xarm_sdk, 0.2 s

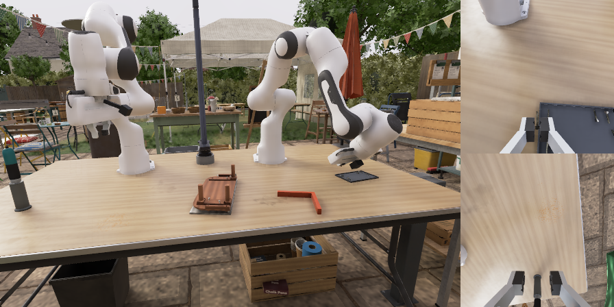R 520 -329 271, 0 0 -100, 96 -28 0, 30. L 391 569 71, -71 -17 -69, -22 98 -2, 6. Camera 1301 -38 380, -96 13 -25, 14 99 -3
right.set_servo_cartesian([519.9, -329.4, 270.5, -179.9, -0.1, 73.8])
right.set_gripper_position(322)
left.set_servo_cartesian([390.9, 569.1, 71.0, -178.7, -46.7, -168.1])
left.set_gripper_position(65)

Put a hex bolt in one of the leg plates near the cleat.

right.set_servo_cartesian([519.8, -329.5, 270.6, -179.9, -0.1, 73.8])
left.set_servo_cartesian([400.4, 525.8, 89.9, -176.5, -41.1, -169.7])
left.set_gripper_position(1)
